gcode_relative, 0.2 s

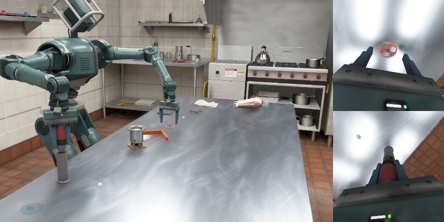R 377 -630 155, 0 -1 -100, -70 -71 1, 35. L 517 197 35, -1 0 -100, -100 0 1, 83. Base. Camera 1100 -1589 553, -31 92 -24, 95 32 1

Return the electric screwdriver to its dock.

T1 G91 G1 X0.0 Y0.0 Z0.0 A0.0 B0.0 C0.0 S0.0
